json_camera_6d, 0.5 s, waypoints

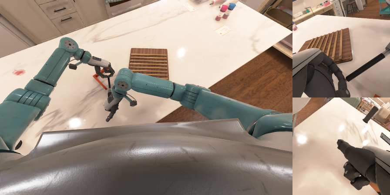R -153 71 531, 12 47 87, -94 34 -5, 0, tips 65 95 79, 22 38 59, 5 36 58. L -225 -121 591, 13 65 75, -94 31 -11, 0, tips 18 -39 106, 20 -52 108, 6 -45 63. Base. Head -4 68. Camera 549, 0 -38 -93
{"right": {"position": [-0.153, 0.071, 0.531], "rotation": [0.318, 0.814, -0.487, -0.940, 0.336, -0.054], "gripper": 0.000, "thumb": [0.065, 0.095, 0.079], "index": [0.022, 0.038, 0.059], "middle": [0.005, 0.036, 0.058]}, "left": {"position": [-0.225, -0.121, 0.591], "rotation": [0.309, 0.691, -0.653, -0.942, 0.314, -0.113], "gripper": 0.000, "thumb": [0.018, -0.039, 0.106], "index": [0.020, -0.052, 0.108], "middle": [0.006, -0.045, 0.063]}, "base": [0.000, 0.000, 0.000], "head": [-0.068, 1.186]}

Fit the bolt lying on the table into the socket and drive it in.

{"right": {"position": [-0.153, 0.071, 0.531], "rotation": [0.317, 0.815, -0.484, -0.941, 0.334, -0.053], "gripper": 0.000, "thumb": [0.063, 0.096, 0.079], "index": [0.023, 0.040, 0.059], "middle": [0.005, 0.039, 0.055]}, "left": {"position": [-0.223, -0.120, 0.593], "rotation": [0.305, 0.691, -0.656, -0.945, 0.307, -0.116], "gripper": 0.000, "thumb": [0.018, -0.043, 0.104], "index": [0.020, -0.047, 0.105], "middle": [0.006, -0.045, 0.063]}, "base": [0.000, 0.000, 0.000], "head": [-0.067, 1.186]}
